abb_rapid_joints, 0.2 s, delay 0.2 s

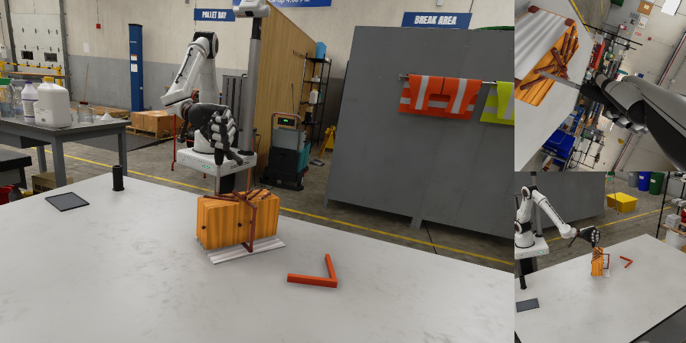R joints -30 19 108 -62 -60 -7, 575 512 308, 68 65 -33, -69 73 2, 0, tips 92 136 113, 31 50 89, 8 51 79, -17 52 71, -42 62 70. Torso joints 482. Base. Camera 1173 1024 503, -81 -51 -30, -56 82 10
MoveAbsJ [-29.8,19.3,107.9,-62.3,-60.4,-7.1], vmax, fine, tool0;
g_MoveTo 0.0;
Set_thumb [91.6,135.8,113.2];
Set_index [31.0,50.1,89.3];
Set_middle [8.0,51.4,78.7];
Set_ring [-16.9,52.4,70.7];
Set_little [-41.8,62.1,70.4];
Set_torso [482.2];
Set_base [0.0,0.0,0.0];

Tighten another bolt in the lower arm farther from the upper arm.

MoveAbsJ [-29.9,19.4,107.6,-62.7,-60.2,-6.7], vmax, fine, tool0;
g_MoveTo 0.5;
Set_thumb [90.9,135.3,113.4];
Set_index [31.1,50.5,86.6];
Set_middle [7.7,53.8,78.9];
Set_ring [-17.0,54.6,68.7];
Set_little [-41.9,63.0,69.9];
Set_base [0.0,0.1,0.0];
